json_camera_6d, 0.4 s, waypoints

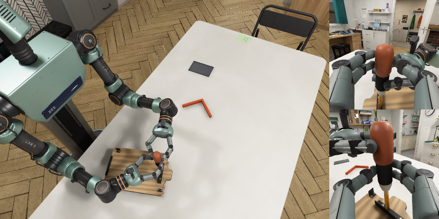R -30 219 912, 86 -44 24, 50 70 -51, 22, tips 0 -19 145, 12 19 147, -12 20 147. L -29 187 877, -20 82 -53, -98 -14 15, 28, tips 0 22 144, 12 -22 146, -12 -23 146. Base. Camera 1088, -5 -56 -83
{"right": {"position": [-0.030, 0.219, 0.912], "rotation": [-0.054, -0.560, -0.827, 0.502, 0.701, -0.507], "gripper": 0.022, "thumb": [0.000, -0.019, 0.145], "index": [0.012, 0.019, 0.147], "middle": [-0.012, 0.020, 0.147]}, "left": {"position": [-0.029, 0.187, 0.877], "rotation": [-0.051, -0.550, -0.834, -0.978, -0.140, 0.152], "gripper": 0.028, "thumb": [0.000, 0.022, 0.144], "index": [0.012, -0.022, 0.146], "middle": [-0.012, -0.023, 0.146]}, "base": [0.000, 0.000, 0.000]}

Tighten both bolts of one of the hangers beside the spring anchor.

{"right": {"position": [-0.051, 0.214, 0.918], "rotation": [-0.051, -0.558, -0.828, 0.504, 0.702, -0.503], "gripper": 0.007, "thumb": [0.000, 0.011, 0.129], "index": [0.012, -0.008, 0.134], "middle": [-0.012, -0.010, 0.133]}, "left": {"position": [-0.047, 0.180, 0.882], "rotation": [-0.046, -0.549, -0.834, -0.979, -0.141, 0.147], "gripper": 0.013, "thumb": [0.000, -0.010, 0.127], "index": [0.012, 0.002, 0.137], "middle": [-0.012, 0.002, 0.136]}, "base": [0.000, 0.000, 0.000]}
